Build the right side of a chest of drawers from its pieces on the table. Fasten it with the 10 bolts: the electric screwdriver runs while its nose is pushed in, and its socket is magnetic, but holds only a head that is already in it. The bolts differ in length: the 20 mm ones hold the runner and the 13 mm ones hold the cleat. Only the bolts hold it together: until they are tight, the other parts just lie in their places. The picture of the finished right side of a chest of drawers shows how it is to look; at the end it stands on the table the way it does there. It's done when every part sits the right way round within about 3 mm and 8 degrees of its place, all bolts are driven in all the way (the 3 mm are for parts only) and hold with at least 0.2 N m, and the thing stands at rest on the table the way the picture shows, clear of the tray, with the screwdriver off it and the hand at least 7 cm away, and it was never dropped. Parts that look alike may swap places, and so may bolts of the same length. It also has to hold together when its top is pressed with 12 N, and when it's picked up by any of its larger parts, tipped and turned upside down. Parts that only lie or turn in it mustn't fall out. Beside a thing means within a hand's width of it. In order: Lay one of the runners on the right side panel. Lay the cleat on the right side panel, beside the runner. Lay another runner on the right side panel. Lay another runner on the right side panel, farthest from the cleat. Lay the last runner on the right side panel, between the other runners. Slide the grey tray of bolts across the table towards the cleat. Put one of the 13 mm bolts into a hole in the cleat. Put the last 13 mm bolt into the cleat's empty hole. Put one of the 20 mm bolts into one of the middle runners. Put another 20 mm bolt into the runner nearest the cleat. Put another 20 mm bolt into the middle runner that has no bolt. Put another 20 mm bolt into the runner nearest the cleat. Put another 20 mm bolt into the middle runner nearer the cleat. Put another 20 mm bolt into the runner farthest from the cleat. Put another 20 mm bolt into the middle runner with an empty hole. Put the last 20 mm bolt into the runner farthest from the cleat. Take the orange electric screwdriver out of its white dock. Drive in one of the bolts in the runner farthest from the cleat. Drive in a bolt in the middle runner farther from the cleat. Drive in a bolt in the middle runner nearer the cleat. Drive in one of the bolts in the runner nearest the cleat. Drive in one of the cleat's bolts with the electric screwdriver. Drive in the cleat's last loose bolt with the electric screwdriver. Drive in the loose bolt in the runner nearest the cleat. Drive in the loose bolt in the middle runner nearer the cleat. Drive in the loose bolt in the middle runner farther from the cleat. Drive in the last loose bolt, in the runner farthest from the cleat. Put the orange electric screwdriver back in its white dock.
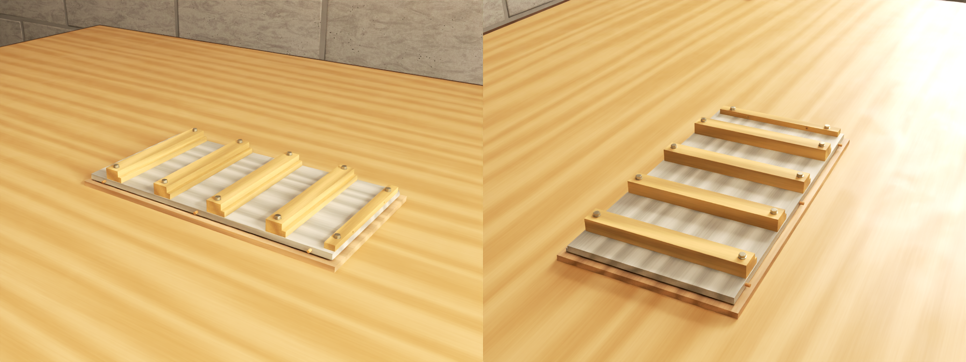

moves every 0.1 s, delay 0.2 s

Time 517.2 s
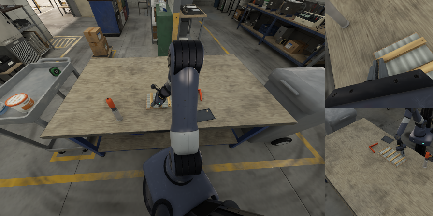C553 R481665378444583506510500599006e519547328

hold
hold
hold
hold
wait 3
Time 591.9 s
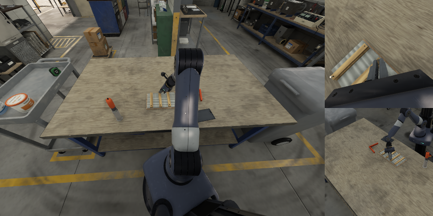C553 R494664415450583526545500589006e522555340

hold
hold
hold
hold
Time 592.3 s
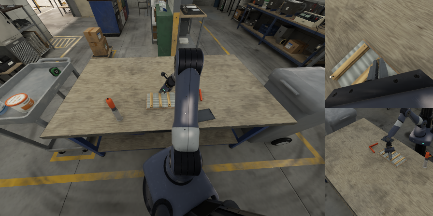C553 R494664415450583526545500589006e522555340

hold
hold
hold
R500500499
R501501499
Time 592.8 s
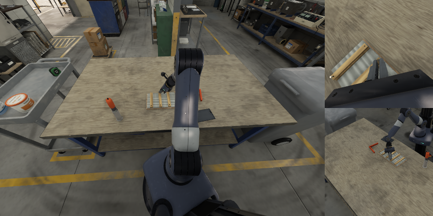C553 R494664415450583526545500589006e522555340

hold
R500500499500500500514
R500499499500500499508
hold
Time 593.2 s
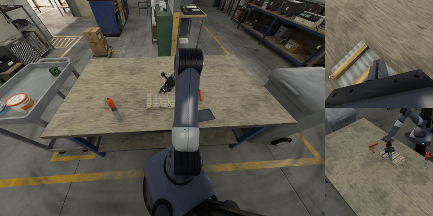C553 R494664415450583526545500589006e522555340

hold
hold
hold
hold
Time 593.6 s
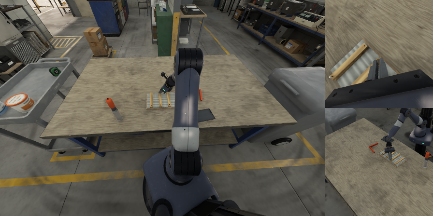C553 R496666414450583525543499590010e525557340

hold
R500498499
R500495499
R500491499
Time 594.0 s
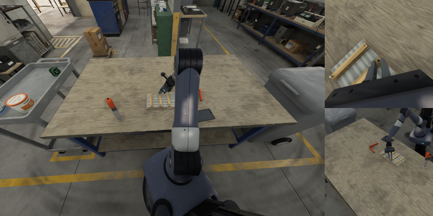C553 R494664415451583526545499589014e521555340

R501486500
R505484498499502501500
R515485491496508503500
R525488484493515505500
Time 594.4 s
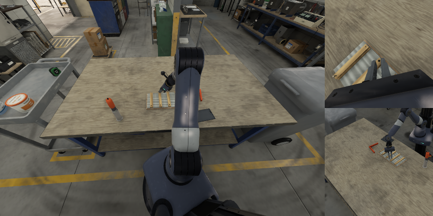C553 R494660415451583526545499589014e521553338

R530492481491519507500
R531496481489521507503
R529498482488523508500
R526498483489522508496
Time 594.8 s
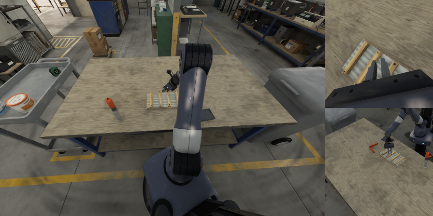C553 R503655409450582528561511579014e526548333

R525498485489522508500
R523497487489522508500
R523497487489523509500
R523497487489523510500
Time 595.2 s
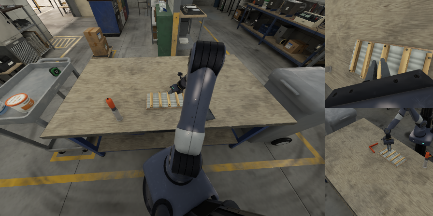C553 R515655402450581531581531551013e532545328

R523497487489523509500
R523498486489523509500
R522499487489523510500
R521500488490523510500
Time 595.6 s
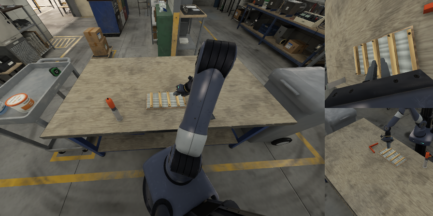C553 R524654397450579535586548515013e537543324

R521499488490523510500
R522499488490522511500
R521500489490522511500
R520501489490522511503
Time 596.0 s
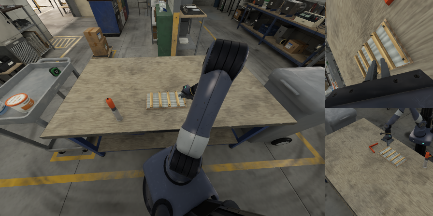C553 R534653391451578540576560477013e541542320

R520501489490522511500
R520501488491523512496
R520501489491523512500
R520501490491522512500
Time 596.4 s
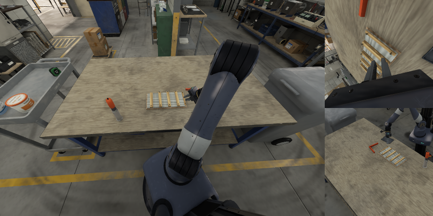C553 R543654386452575545552566445016e546541317

R521502490491522512500
R521502490492522513500
R521503489492522513500
R522503488492522513500
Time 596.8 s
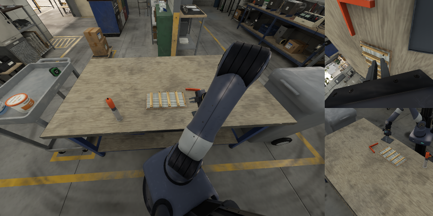C553 R552654382455573551517563424012e550541314

R522502487492522513500
R522501487492522513500
R523502487493521514500
R525503487494521514500
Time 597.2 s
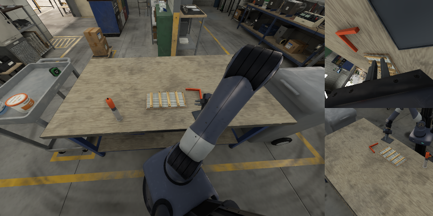C553 R562655377458571557478553418012e556542311

R525503487494522514500
R525504487494522514503
R526505487494521515500
R527505486494521515497
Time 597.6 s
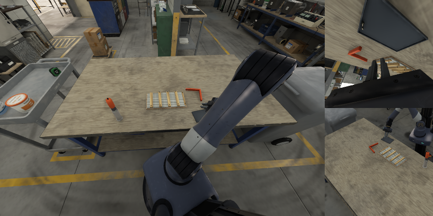C553 R572657371463568563442536427012e561543307

R529504484495521515500
R528504483496519514500
R528508484496517513500
R523513488497513510500
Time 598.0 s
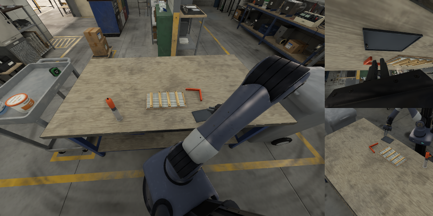C553 R584659365469565569416515448010e568546303

R513515495499507504500
R503514500
R500509502500501500500
hold
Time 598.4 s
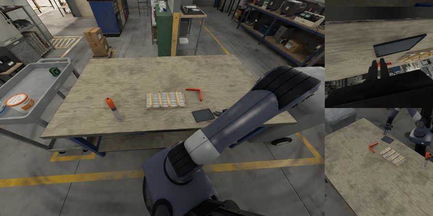C553 R593663360473564572407500464010e576550301

hold
hold
hold
hold
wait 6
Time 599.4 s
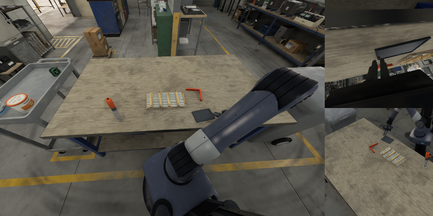C553 R593666360473564572406500465010e577552302

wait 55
R499500501
R497502506500498499500
R494504512499497499500
R493505514499497500500
R494505513500498500500
R496506510
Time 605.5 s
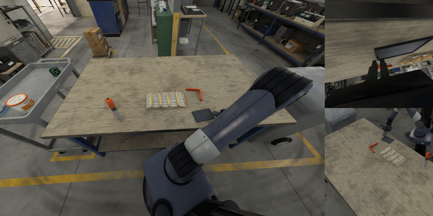C553 R592667364471565571407500462010e577553304

R497506507500499500500
R498505503
R499504500
R499503499
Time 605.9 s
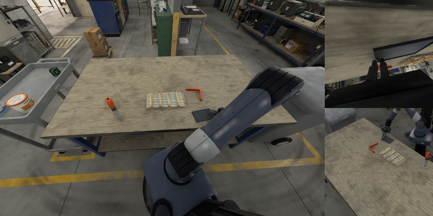C553 R591669368470564570408500461010e577555308

R499502500499500500490
R499501500
hold
hold
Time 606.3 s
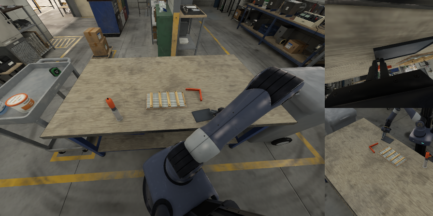C553 R591669368470564571408500461006e578556308

R499502500
R499501500
R500499500500500500500
hold
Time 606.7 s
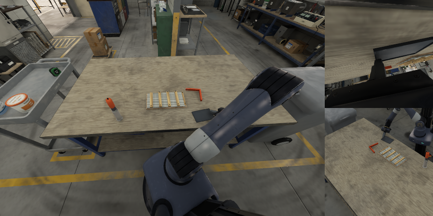C553 R591670368470564570408500461000e577555308

hold
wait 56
R500497499
R501492497
R502490493500500500514
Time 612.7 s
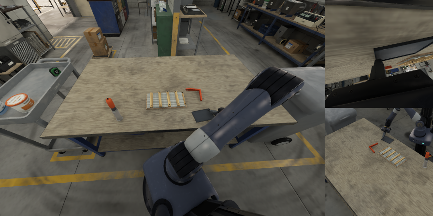C553 R591669368470564570408500461000e577555308

R504491488500500500508
R505494486500500500510
R505494489
R503496492
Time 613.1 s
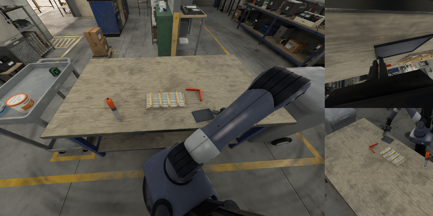C553 R592666364470564570408500461006e576553305

hold
hold
hold
hold
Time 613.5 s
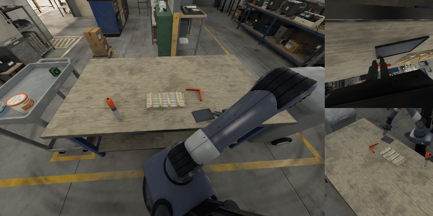C553 R593665361470564570408500461010e577552302

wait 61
R498499502500498500500
R495500507500495500500
R493501512500491500500
R491503515500486500500
R490503515500483500503
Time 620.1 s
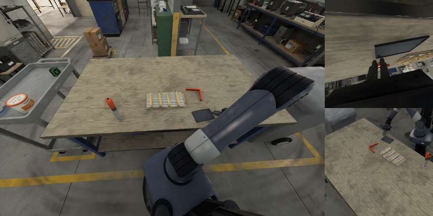C553 R592665363466564569410500456010e577552303

R489502515500483500500
R491501514501485500500
R492502512501488500496
R494502509500492500500
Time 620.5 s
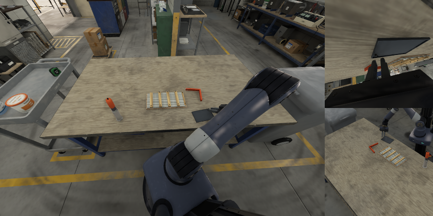C553 R588666370451564559423500436013e578557310

hold
hold
hold
hold
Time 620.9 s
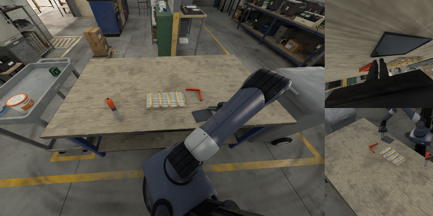C553 R587667373445564554430500429008e578560314

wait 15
R499500500
R499502500
R499505499
R500506499
R500505499
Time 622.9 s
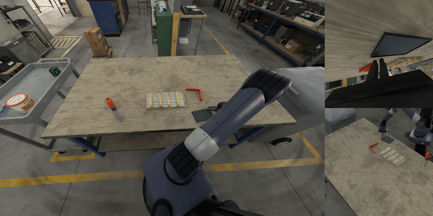C553 R586667373445564554430500429008e579560314

R499504500
R499504500
R499503500
hold
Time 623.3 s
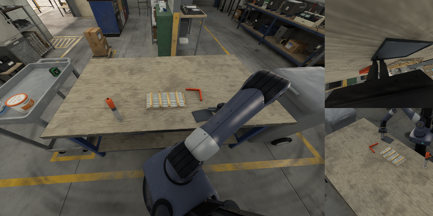C553 R586670373445564554430500429008e580562314

R500501499
R500501499500500500492
hold
hold
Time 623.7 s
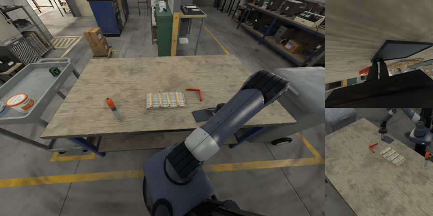C553 R586670373445564554430500429008e580563315

R499500500
hold
hold
hold
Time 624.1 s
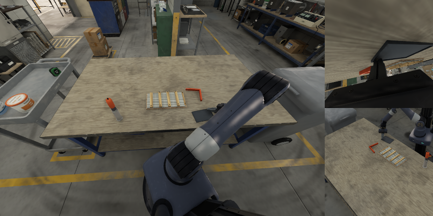C553 R587670373445564554430500429002e580563315

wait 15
R497500498
R494501495
R492501492
R491500492
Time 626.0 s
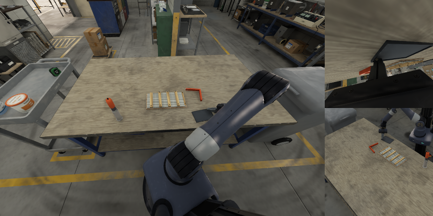C553 R586670373445564554430500429002e580562314

R491500492
R492500493
R494500495500500499507
R496500498
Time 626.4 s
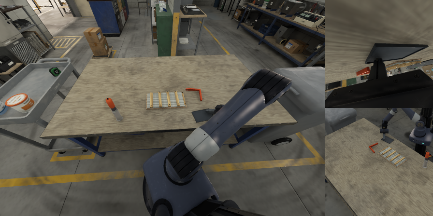C553 R583670369445564554430500429002e579560313

hold
hold
R502497499
R504490497
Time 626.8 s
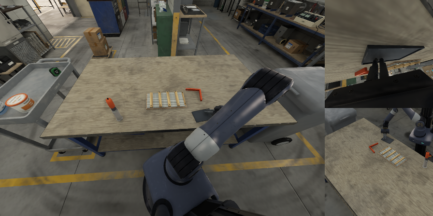C553 R581670368446564554430500429008e578559313

R509488492
R513492487
R514496485500500500505
R513497485
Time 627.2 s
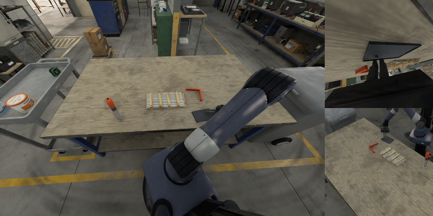C553 R583667366446564554430501429008e578558311

R508497490
R503498495500499500497
R500499499
R500500500
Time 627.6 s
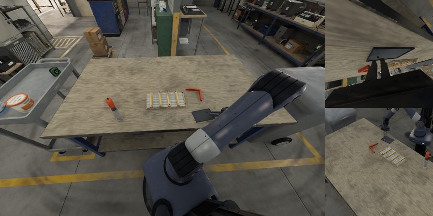C553 R589666361446564554430501429013e580557307

hold
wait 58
R498500502
R494502506
R491504509
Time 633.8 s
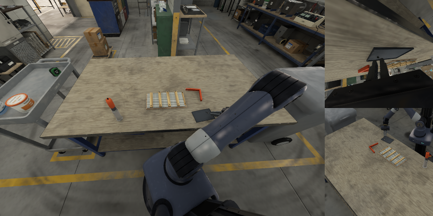C553 R589666360445564554430500428009e580558306

R490506510499500501500
R492507509
R494506507500500500500
R496505504
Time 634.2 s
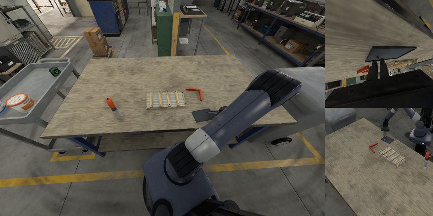C553 R586668364445564553430499428009e580558309

R498504501
R499503500
hold
R499501500500500500491
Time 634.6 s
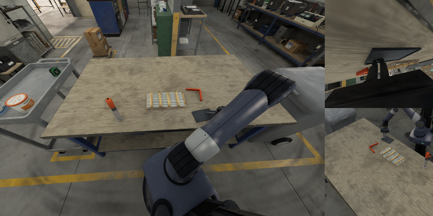C553 R584670366445564553430499428009e580560311

hold
hold
hold
hold
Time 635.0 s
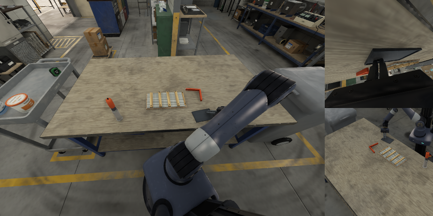C553 R584670366445564553430500428006e580560311

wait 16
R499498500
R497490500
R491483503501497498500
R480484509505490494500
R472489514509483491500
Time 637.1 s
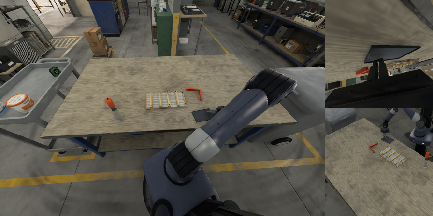C553 R583668366445564553431500428006e579559311

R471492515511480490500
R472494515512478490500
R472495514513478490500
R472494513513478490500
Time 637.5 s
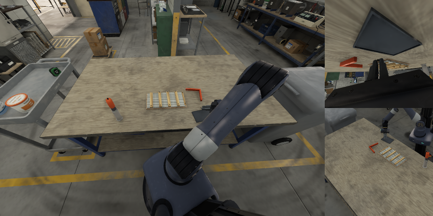C553 R572663372441565547452518414007e572554314

R474494511513478491500
R475494511513478491500
R476494511513478491500
R477494510513478491500
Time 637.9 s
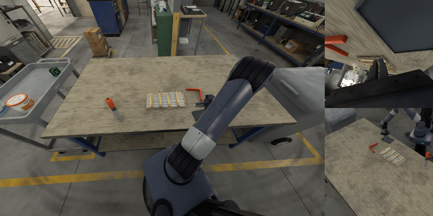C553 R561661378436566539487541410006e566553319

R477495510514477492500
R478495509514477493500
R478496510514477493500
R477496511514477493500
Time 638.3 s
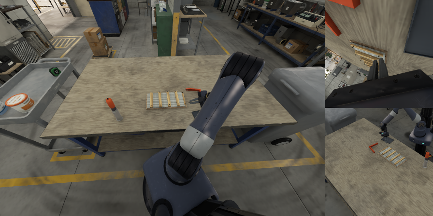C553 R551659383433568530523558421006e559552323

R476496510514477493500
R477496509514477494500
R477496509515477494500
R478497509514477495500
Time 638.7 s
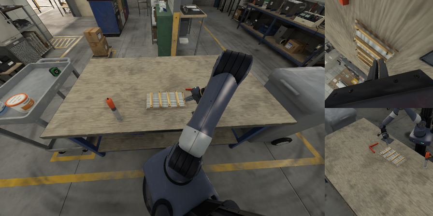C553 R541657387432570521553567449006e554552327

R478496510515477495500
R479496510515477496500
R479496509514477496500
R479496508514477496500
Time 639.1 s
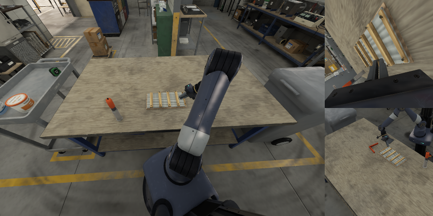C553 R531656392431572512570570486006e548552331

R479497509515476497500
R479498509514476498500
R477498509514476498500
R477498509514476498500
